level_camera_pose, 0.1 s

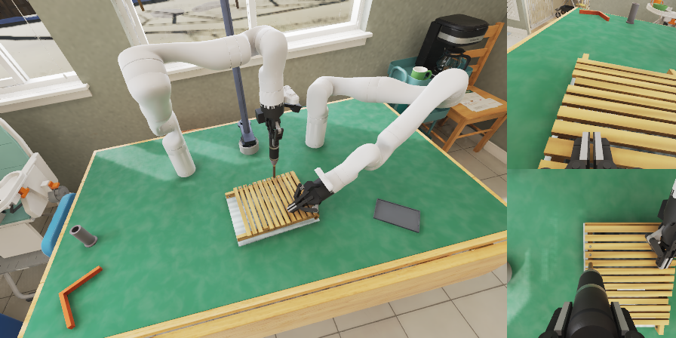R 21 522 648, 0 100 0, 28 0 -96, 36. L 79 726 486, -83 50 -25, -37 -15 92, 3. Camera 795, -7 72 69, 100 10 0
R505631412500600500528500404036 L520682372417550475463485592003

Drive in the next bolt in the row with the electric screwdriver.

R505631412500600500528500404027 L520682372417550475463485592007
